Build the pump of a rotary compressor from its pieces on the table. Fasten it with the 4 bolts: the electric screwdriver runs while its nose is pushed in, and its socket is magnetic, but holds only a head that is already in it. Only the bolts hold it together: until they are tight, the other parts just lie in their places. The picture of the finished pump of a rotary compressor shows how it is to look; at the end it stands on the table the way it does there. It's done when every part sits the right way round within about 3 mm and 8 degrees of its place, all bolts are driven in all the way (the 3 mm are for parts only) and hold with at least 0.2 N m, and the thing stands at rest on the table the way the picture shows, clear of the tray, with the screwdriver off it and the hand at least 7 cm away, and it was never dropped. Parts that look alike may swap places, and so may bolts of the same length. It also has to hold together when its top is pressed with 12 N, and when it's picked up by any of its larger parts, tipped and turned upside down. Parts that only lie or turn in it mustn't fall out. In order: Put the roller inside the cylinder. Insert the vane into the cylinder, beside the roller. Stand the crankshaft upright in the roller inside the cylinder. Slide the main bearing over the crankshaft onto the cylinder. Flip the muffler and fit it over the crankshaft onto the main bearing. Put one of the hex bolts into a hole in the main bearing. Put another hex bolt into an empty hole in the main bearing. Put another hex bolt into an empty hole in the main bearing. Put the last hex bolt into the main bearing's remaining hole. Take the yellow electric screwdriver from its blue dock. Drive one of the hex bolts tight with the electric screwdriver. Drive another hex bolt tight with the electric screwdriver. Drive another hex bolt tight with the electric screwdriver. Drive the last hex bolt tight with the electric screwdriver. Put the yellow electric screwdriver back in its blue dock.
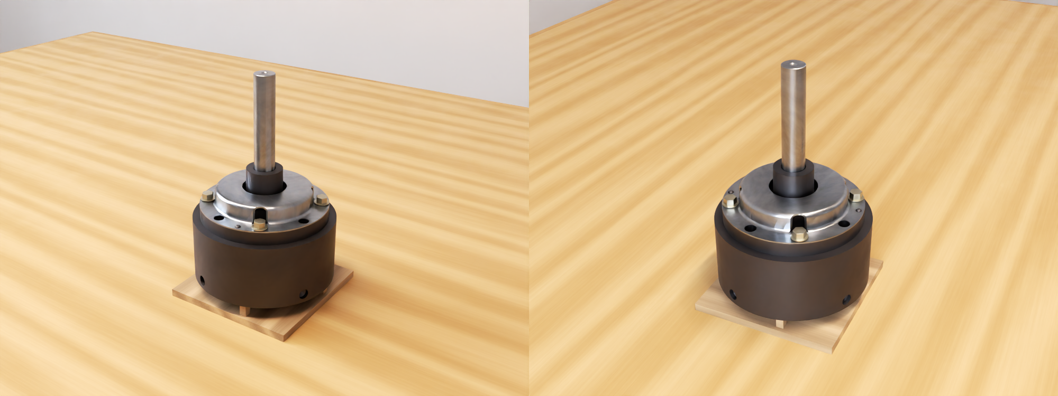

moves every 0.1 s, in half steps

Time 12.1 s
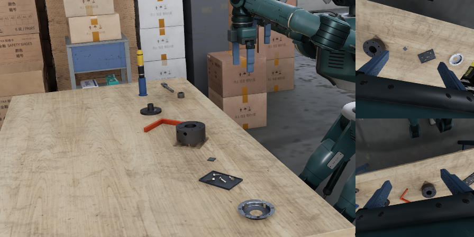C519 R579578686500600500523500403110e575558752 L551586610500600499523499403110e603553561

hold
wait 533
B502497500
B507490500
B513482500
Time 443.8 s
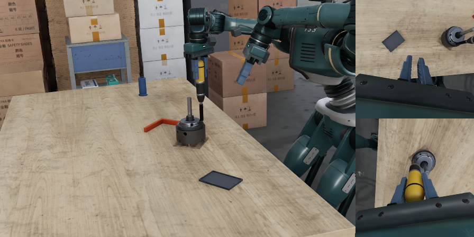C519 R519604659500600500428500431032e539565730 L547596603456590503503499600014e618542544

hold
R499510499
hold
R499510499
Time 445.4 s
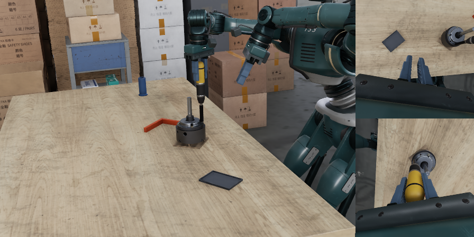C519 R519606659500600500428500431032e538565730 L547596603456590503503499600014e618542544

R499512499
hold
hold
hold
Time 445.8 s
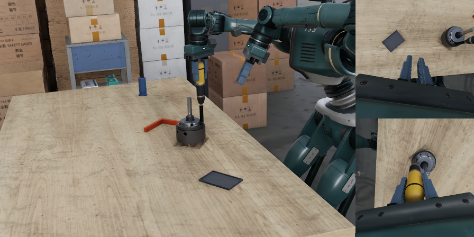C519 R519606659500600500428500431032e538565730 L547596603456590503503499600014e618542544

R500512500
hold
hold
hold
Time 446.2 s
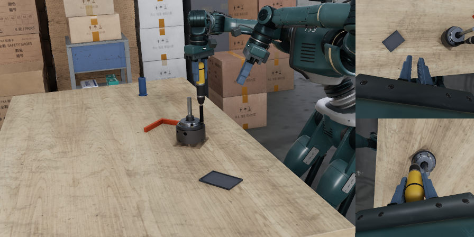C519 R519606659500600500428500431031e538566730 L547596603456590503503499600014e618542544

hold
hold
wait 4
Re496540496
hold
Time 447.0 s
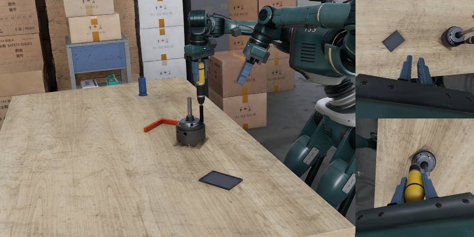C519 R519606659500600500428500431031e538568730 L547596603456590503503499600014e618542544

hold
hold
hold
hold
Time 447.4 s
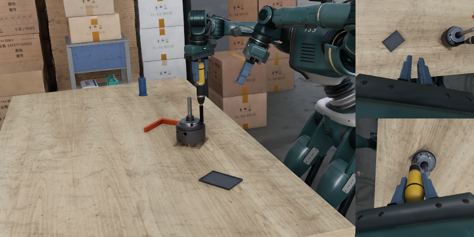C519 R519606659500600500428500431031e538570729 L547596603456590503503499600014e618542544

hold
hold
hold
hold
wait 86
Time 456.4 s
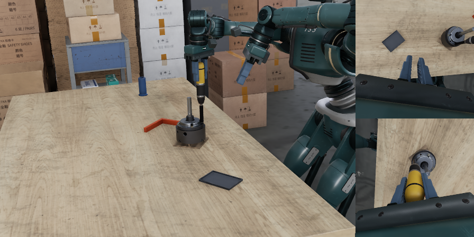C519 R519606659500600500428500431031e538570729 L547596603456590503503499600014e618542544

R499508499
R499500499e501488504
R499488499e504472504
R500476500e506462503
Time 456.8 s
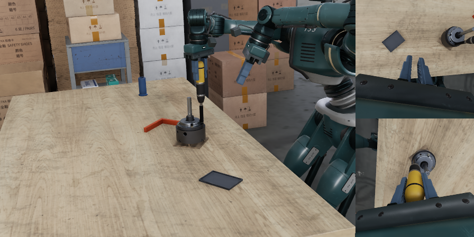C519 R519605659500600501428500431031e538567730 L547596603456590503503499600014e618542544

R497462508500502500500e508458509
R491452520499504501500
R484464541499508501500
R474476559500512500500e511480545
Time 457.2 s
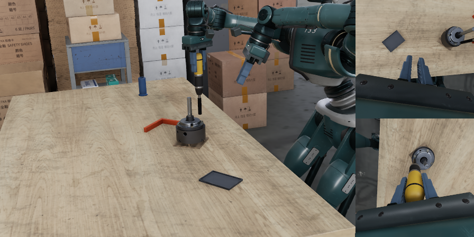C519 R517598663500600500426500433031e540561733 L547596603456590503503499600014e618542544

R469482576500514500500e518472558
R464486586500518500500
R463490596500518500500
R464494603500518500500
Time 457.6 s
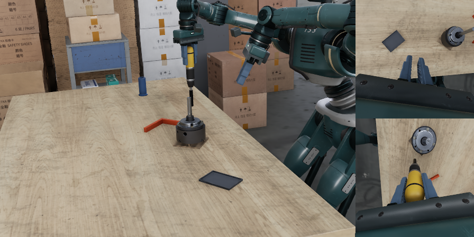C519 R509595681500600500418500443031e544558746 L547596603456590503503499600014e618542544

R466496602500518500500
R464498595500520500500
R464500592501520499500e521502544
R463502593501518499500
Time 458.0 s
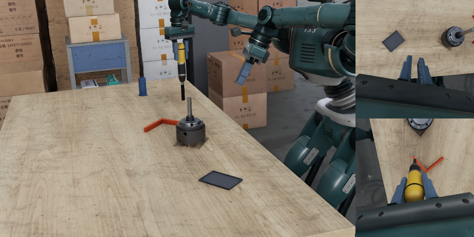C519 R502595702501600500411500455031e548560758 L547596603456590503503499600014e618542544

R461500595500518500500
R460500596500518500500
R459496597501518501500
R459496600501518501500
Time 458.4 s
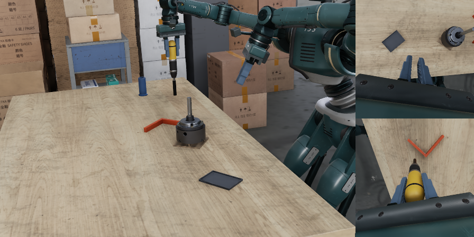C519 R493595723501600500405500467031e552561765 L547596603456590503503499600014e618542544

R461496597500518500500
R461498595500520500500
R461498592501520501500
R463498590501518501500
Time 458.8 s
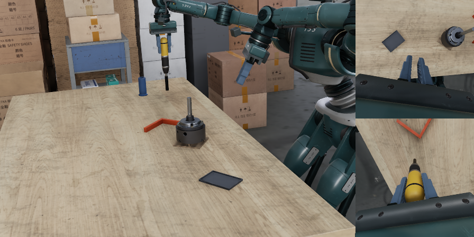C519 R484595744501600499402501481031e553561766 L547596603456590503503499600014e618542544

R467498583500516500500
R471498573500514500500
R480498554501510501500
R489498534501506501500
